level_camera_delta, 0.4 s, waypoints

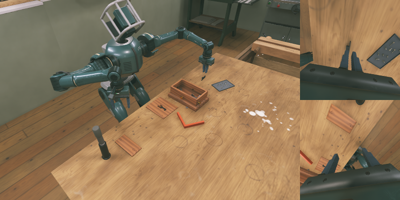R -192 703 789, 0 100 0, -100 0 -3, 73. L 405 835 1325, 2 100 -2, 73 -3 -68, 10. Base. Camera 905, -3 65 76, 100 5 0

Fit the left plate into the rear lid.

R500500500 L510527514499489500500 B500500500
